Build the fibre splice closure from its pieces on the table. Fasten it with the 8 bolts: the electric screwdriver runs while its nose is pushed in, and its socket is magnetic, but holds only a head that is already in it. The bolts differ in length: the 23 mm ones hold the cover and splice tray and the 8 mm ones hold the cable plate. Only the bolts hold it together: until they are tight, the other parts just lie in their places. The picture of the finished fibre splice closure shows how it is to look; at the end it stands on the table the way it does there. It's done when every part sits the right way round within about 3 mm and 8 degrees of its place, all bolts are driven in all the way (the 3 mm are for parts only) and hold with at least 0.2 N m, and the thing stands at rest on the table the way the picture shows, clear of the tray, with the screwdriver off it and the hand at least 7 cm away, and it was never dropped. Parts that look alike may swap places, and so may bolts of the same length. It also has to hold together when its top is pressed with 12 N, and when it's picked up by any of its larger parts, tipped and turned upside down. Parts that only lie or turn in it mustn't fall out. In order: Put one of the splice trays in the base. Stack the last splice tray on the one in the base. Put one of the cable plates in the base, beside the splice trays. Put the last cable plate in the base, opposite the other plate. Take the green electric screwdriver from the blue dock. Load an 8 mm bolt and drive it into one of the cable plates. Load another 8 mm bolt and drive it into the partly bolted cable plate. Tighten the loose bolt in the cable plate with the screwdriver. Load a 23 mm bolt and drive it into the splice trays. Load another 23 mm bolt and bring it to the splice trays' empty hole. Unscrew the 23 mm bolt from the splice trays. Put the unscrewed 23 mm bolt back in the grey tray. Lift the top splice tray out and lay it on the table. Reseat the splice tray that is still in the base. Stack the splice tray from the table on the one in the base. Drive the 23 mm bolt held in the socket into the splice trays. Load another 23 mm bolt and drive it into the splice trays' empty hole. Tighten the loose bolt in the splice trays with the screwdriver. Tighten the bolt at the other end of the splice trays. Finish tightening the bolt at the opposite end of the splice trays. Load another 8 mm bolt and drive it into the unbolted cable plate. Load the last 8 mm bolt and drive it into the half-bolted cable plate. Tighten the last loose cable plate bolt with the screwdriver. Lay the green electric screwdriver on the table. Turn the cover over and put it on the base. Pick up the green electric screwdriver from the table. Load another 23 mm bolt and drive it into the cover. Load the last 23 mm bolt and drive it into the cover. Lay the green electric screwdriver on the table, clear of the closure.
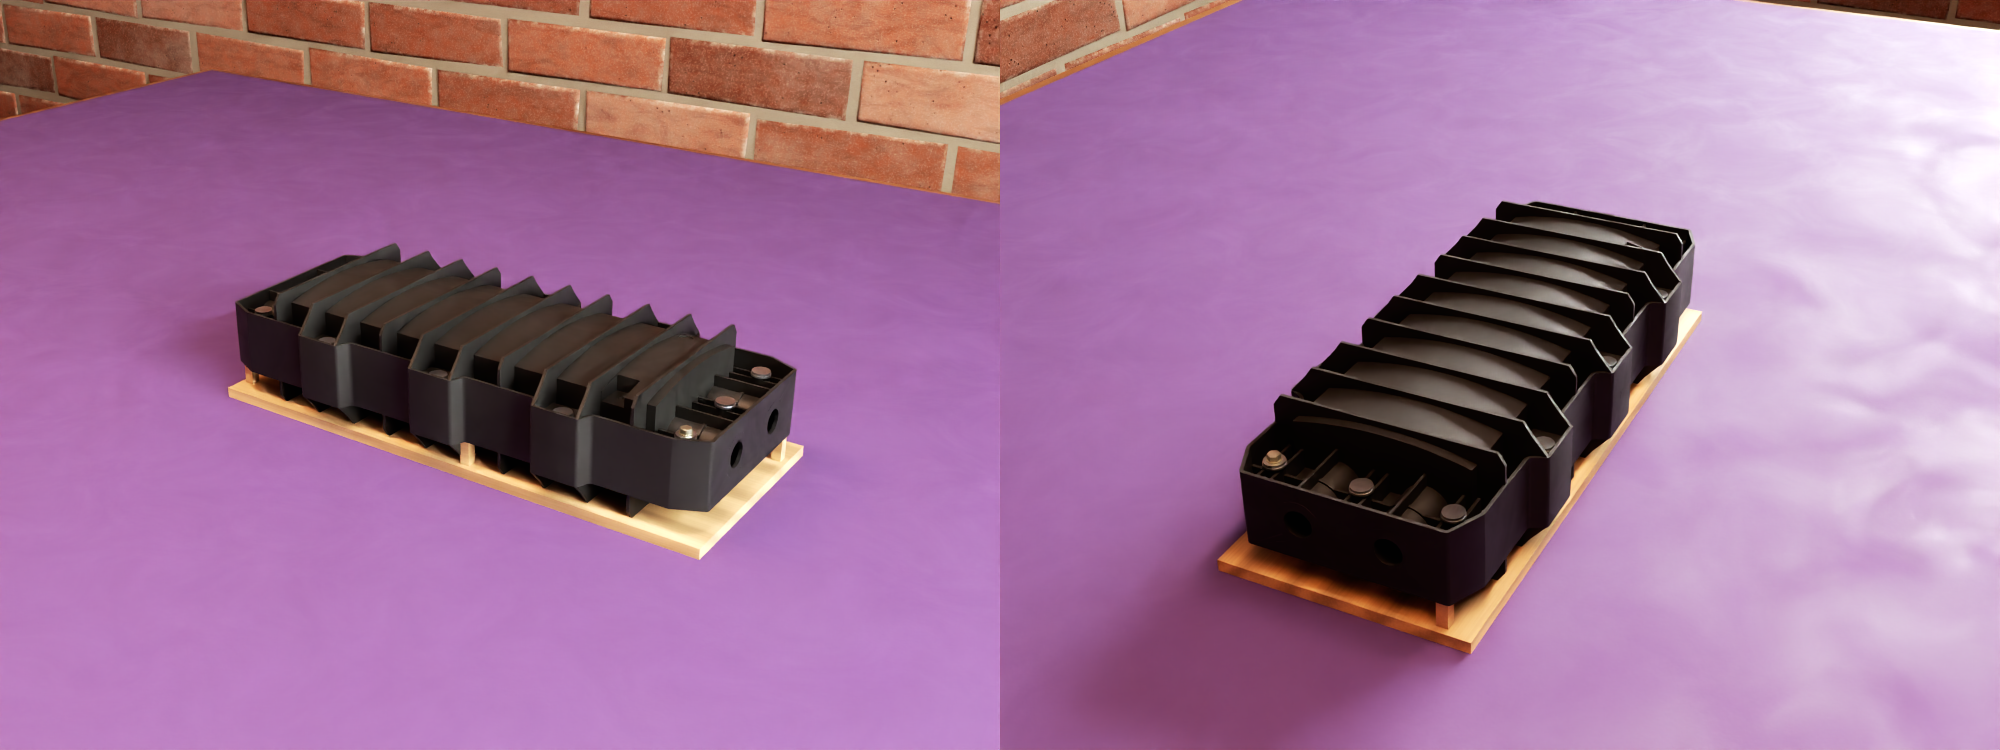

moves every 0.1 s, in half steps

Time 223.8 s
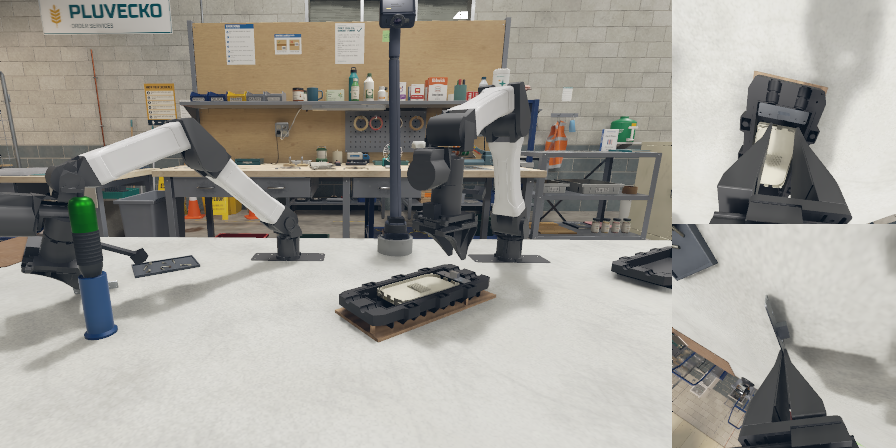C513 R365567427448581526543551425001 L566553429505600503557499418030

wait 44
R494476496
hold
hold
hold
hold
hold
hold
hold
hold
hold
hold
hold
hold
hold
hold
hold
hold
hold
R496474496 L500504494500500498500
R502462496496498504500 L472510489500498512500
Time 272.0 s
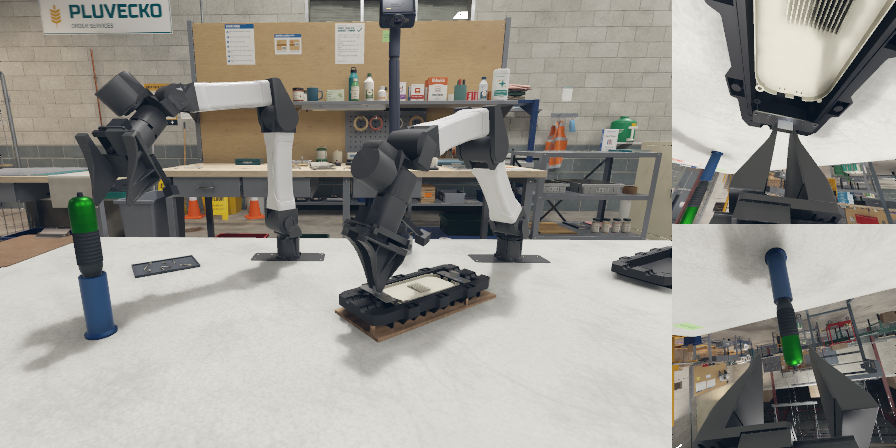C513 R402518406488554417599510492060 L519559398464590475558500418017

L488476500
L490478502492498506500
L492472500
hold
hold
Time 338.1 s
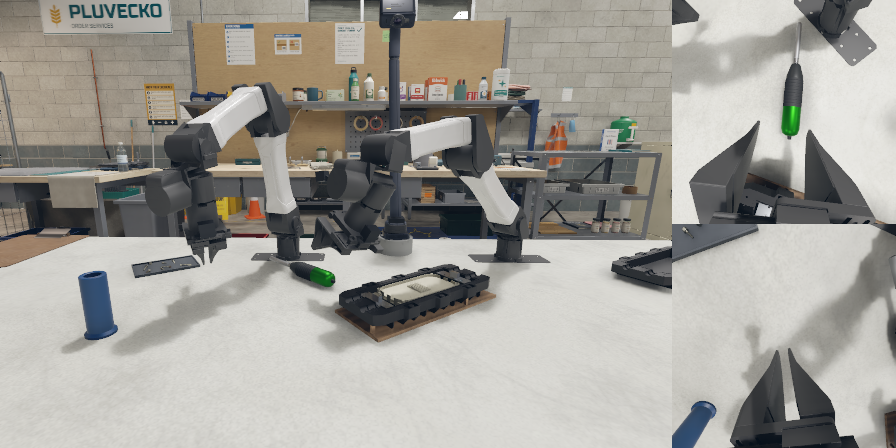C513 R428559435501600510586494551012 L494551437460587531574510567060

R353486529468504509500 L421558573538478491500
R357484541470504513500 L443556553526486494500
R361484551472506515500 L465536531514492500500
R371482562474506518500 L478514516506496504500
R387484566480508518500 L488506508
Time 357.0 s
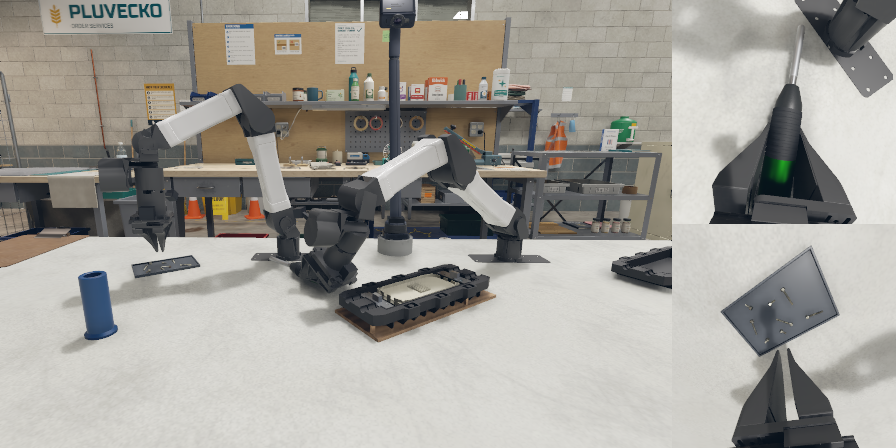C513 R392559460494600495596507528010 L485570448462583541569496572036

R510514508502584484500 L486364508504502520500
R498514500500604484500 L488346508502504522500
R488510494500618488500 L490332508498508526500
R480510488498620490500 L490318502489516538500
R474514484496614492503 L488306492477524552500
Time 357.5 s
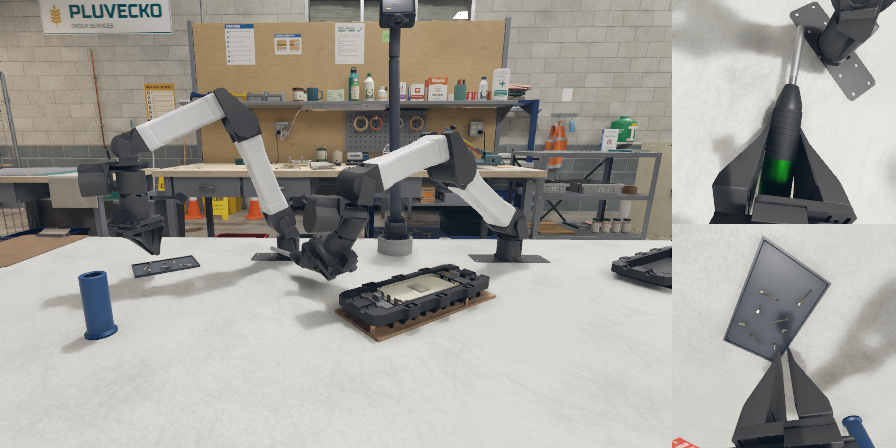C513 R389561460497600497598503481010 L485563448463583542570496571036

R468522481494596494503 L485294470459536573500
R462528479492576498496 L483286444438546591500
R474534486494552498500 L489294418422552599500
R492538492498530494500 L498308400410556602500
R500534496 L508316392402556600500
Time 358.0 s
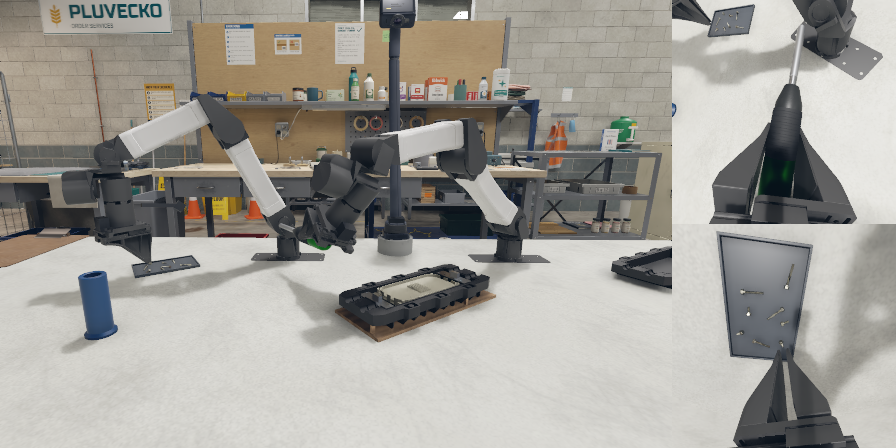C513 R385565458497600497582501443008 L486545437444578529578539548036

R498528498498508496500 L516316394394556596500
L524318398388554590500
L530320405384552582500
R498522498498504496500 L532320409381550576500
L536318409375548570500
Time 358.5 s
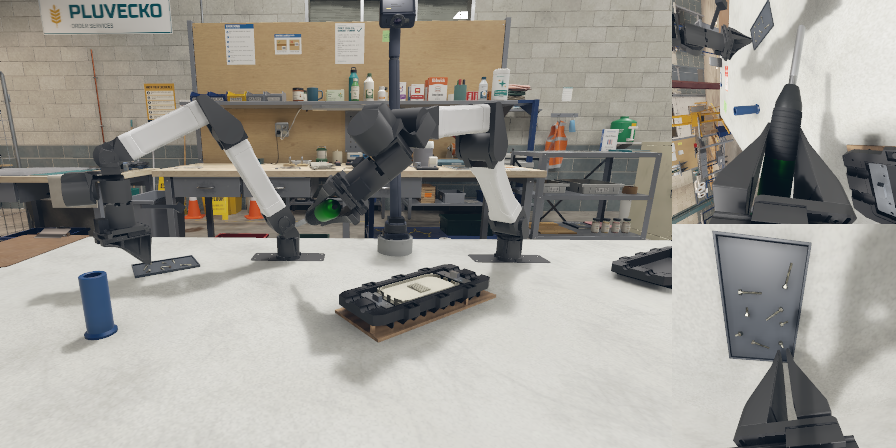C513 R385566458497600497582501442008 L492529416423564506564577497036

L540320415373548564500
L541324423369548558500
L539338439367552552500
R498518498 L533354457367558546500
L518374480369564542500
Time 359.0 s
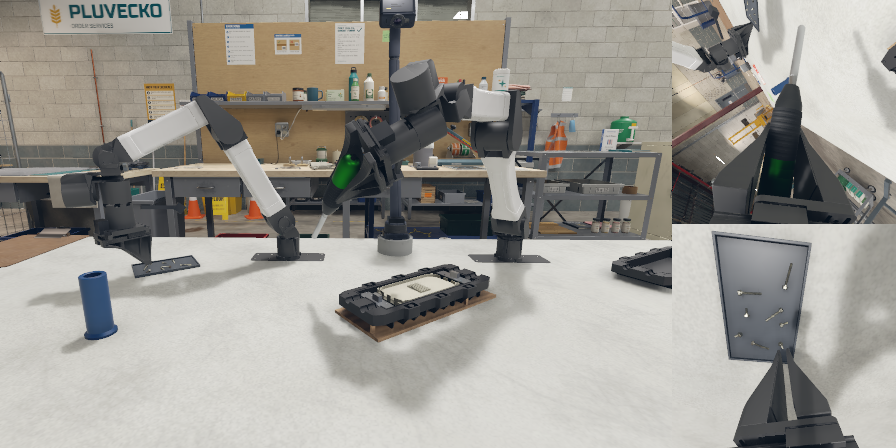C513 R385566458498600498582500442008 L501516402412547492542567439036

L502390498369572538500
L492400508369574536500
L486400510369574536500
L482394508367572540500
L480384508365570542500
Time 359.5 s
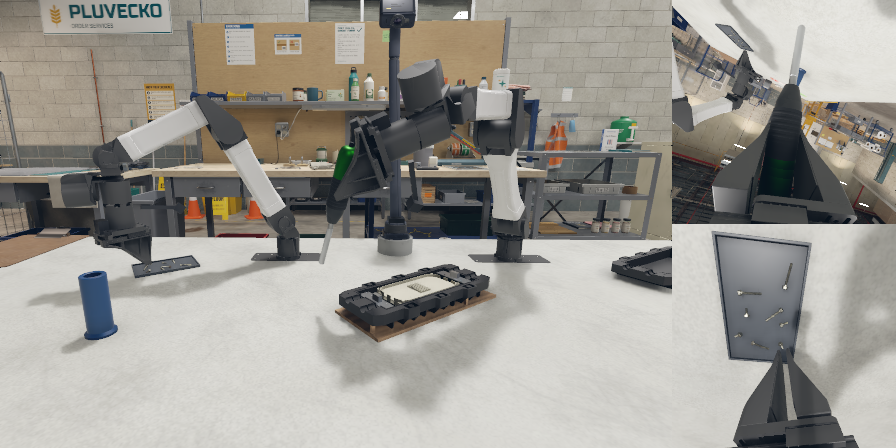C513 R385566458498600498582500442008 L500517401408538502508523403036

L478374510365568546500
L476368514367564548500
L478364520377558548500
L480366524391552546500
L484372524413540542500
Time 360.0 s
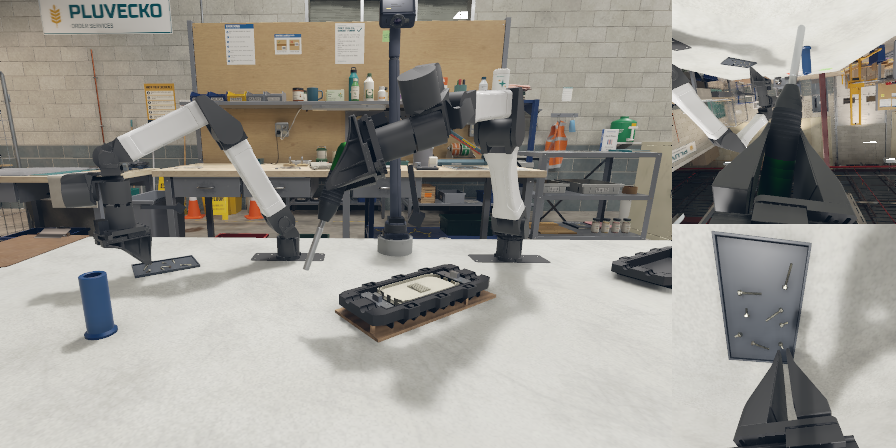C513 R385566458498600498582500442008 L498514400406531512479471407036

L488380524435530537500
L492386522453520531500
hold
hold
hold
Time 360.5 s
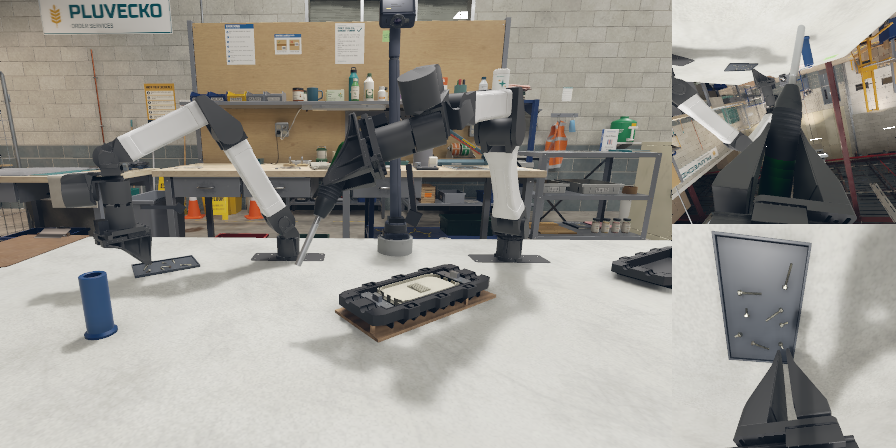C513 R385566458498600498582500442008 L498514400406530514474460412036

L494390520471512527500
hold
hold
L496390520
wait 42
R496524498
R494534496496504500500
R492544496
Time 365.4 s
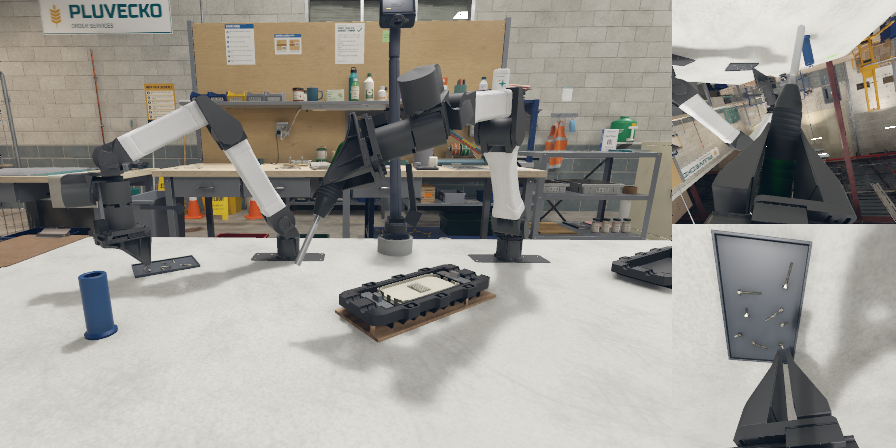C513 R384567458497600497582501442008 L497514401406530515474460412036

R490552496
R494556498
R498552500498502498500
R502546502
R504538502498502496500
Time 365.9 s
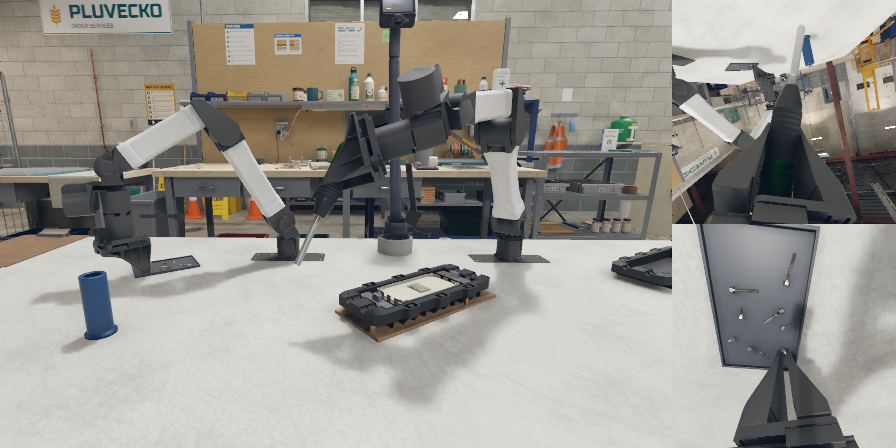C513 R384572458497600497581501442008 L497514401406530515474460412036

R504534502
hold
hold
hold
hold
hold
hold
hold
hold
hold
hold
hold
hold
hold
hold
hold
hold
hold
R504524502
R502500498496500502500
R498480492494500506500
R490480482488504510500
R486482478484506510500
R490482486488504508500
R496488496494502504500
R502508500498500498500
R506524502500500494500
R506528502500500492500
R508528500
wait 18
R508524500
R504504500498500498500
R498482498494500504500
R490478488490498508500
R484480480484498512500
R488480486488498510500
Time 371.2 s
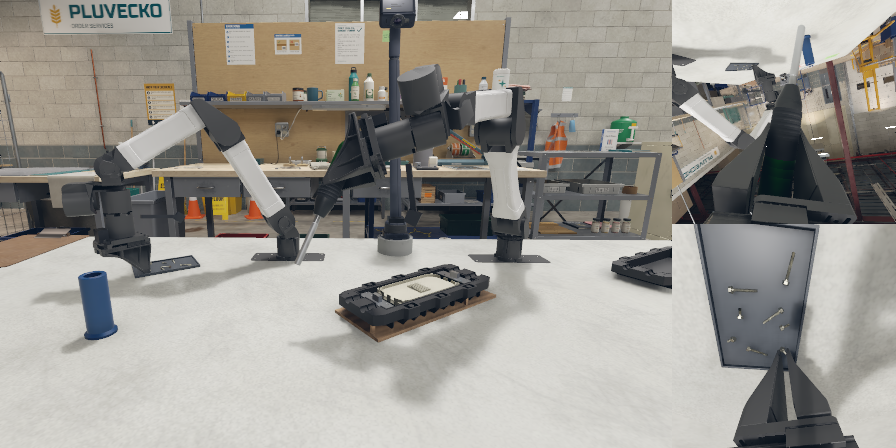C513 R384571458497600496581500442008 L497514401406530515474460412036

R496484494492500506500
R504502498496500500500
R510520500500500492500
R512526500
R512528500500498490500
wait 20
R510518498498500494500
R504498498496500500500
R498480494492500506500
R490480482486504510500
R486482476484506510500
R492482484488504508500
R500488494494502504500
R508508498498500498500
R512524500500500492500
R512528500
R512528500
hold
hold
hold
hold
hold
hold
hold
hold
hold
hold
hold
hold
hold
hold
hold
hold
hold
hold
hold
R512526500500500492497
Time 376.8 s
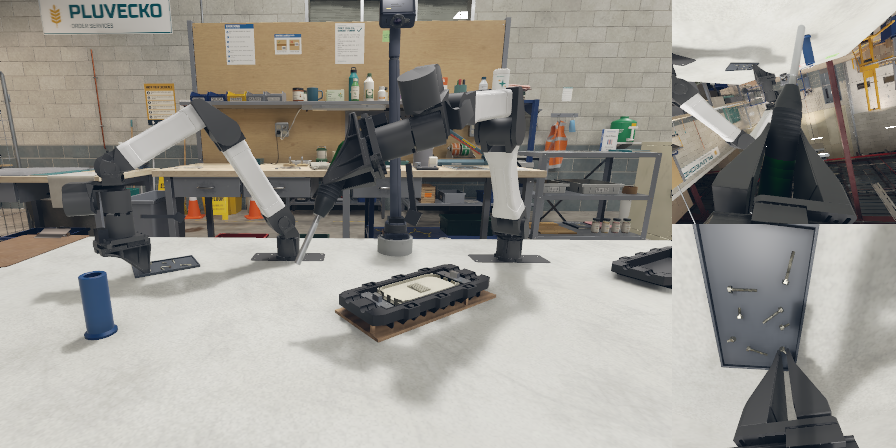C513 R384572458497600496581500442008 L497513401406530515474460412036

hold
R514526498498500490497
hold
hold
R514526498498500490505
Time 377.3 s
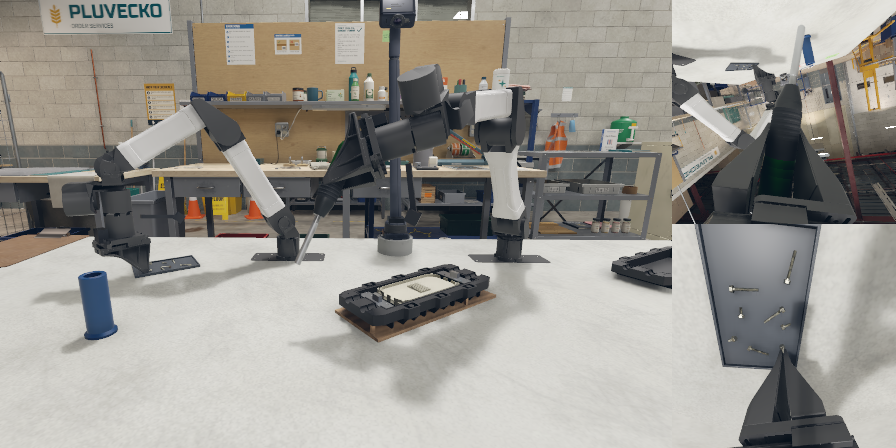C513 R384572458496600496581501442001 L497513401406530515474460412036

hold
hold
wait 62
R516514496498500492500
R518488492496500494500
R522468488494502496500
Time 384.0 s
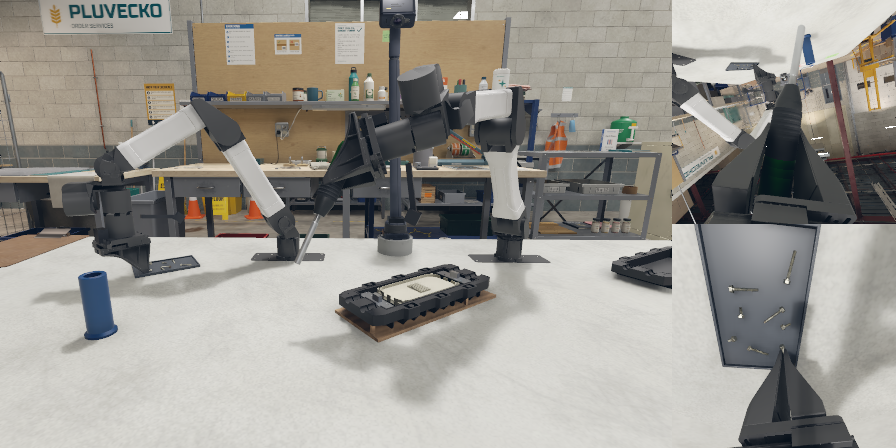C513 R384571458497600496581500442002 L498513401406530515474460412036

R524454486492504494500
R530442475488510494500
R533432457482516494500
R537432429474524496500
R548446397464530495500
